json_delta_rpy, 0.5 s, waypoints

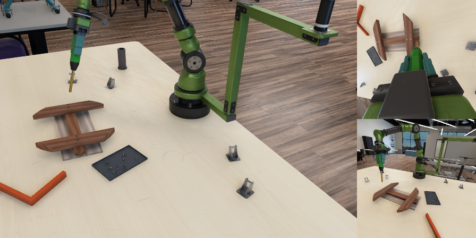R 376 -235 221, 35 24 -91, 3 -97 -25, 33. Camera 602 977 674, -42 -74 -54, -88 47 3

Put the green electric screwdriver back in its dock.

{"arm": {"position": {"x": -103.0, "y": -157.2, "z": 33.4}, "rotation": {"roll": -10.7, "pitch": 8.6, "yaw": -5.9}, "grip": 0.01}}
